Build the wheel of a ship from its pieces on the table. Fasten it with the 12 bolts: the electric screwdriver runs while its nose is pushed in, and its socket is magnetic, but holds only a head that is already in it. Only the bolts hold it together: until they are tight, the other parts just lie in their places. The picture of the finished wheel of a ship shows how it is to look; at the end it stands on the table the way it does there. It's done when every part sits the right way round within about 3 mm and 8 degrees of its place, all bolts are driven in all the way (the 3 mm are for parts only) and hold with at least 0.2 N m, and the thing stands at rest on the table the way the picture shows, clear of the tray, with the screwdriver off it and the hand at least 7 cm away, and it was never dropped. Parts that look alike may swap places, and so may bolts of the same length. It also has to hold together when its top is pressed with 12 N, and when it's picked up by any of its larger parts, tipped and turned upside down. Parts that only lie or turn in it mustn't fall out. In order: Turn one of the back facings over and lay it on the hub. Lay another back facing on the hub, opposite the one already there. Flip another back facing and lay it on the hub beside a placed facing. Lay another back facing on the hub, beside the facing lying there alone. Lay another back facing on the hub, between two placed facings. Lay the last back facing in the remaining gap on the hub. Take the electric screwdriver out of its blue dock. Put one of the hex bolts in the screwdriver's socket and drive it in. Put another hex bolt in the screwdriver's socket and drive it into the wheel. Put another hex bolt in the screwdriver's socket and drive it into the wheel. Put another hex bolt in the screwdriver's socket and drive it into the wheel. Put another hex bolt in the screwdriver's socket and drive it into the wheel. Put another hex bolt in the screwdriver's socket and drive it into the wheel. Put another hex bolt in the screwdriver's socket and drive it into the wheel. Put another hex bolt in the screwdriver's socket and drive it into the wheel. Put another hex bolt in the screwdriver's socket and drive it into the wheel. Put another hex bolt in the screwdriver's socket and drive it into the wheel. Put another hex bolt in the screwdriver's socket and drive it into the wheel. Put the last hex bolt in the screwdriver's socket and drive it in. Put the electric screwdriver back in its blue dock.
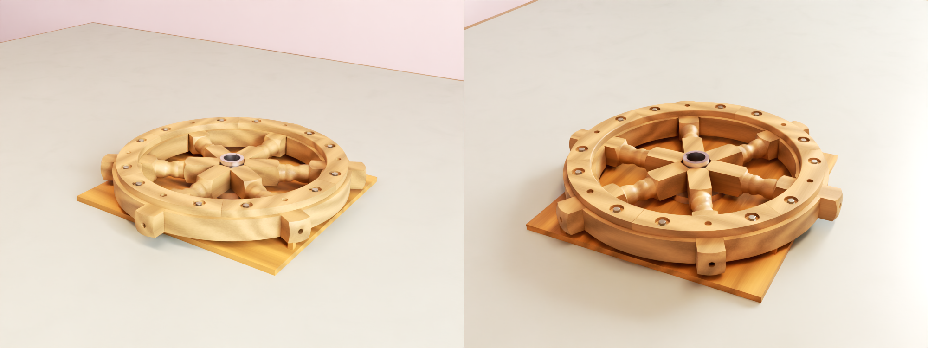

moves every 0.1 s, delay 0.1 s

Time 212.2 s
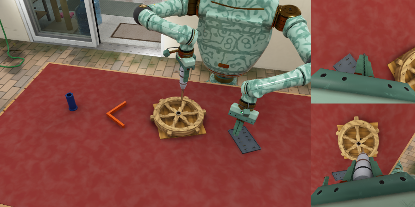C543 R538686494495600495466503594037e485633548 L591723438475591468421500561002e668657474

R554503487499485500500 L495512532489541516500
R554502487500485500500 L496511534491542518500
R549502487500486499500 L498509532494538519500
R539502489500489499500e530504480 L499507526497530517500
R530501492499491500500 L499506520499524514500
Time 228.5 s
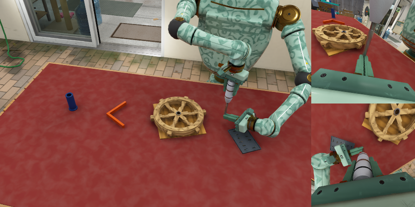C543 R587695480499600493426504567037e526636521 L583735476427527562565499576002e673686489

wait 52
R500498501
R500499501
hold
L500500500500500500514
L500500500500500500508
hold
hold
L500499501
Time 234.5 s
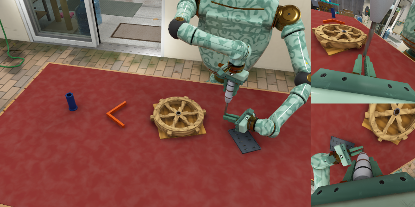C543 R587695480499600493426504567037e526636521 L583736476427527562565499576009e673686489

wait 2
R500497500 L503499499
R499494500 L505499496499500499500
R495491501 L509499491497498497500
R488490502e489498503 L512498486495495494503
R477490504 L513496480491490487500
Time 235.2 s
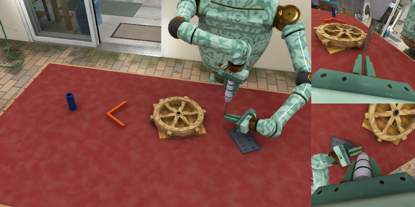C543 R587693480499600493426504567037e525635521 L585735474427530561564500577009e675685489

R467490505 L514495475487486480500
R458491507 L514495470484482473500
R452494508 L514497467484479468500
R449496509 L514499465486477465500
R449498509 L516503465489476463500
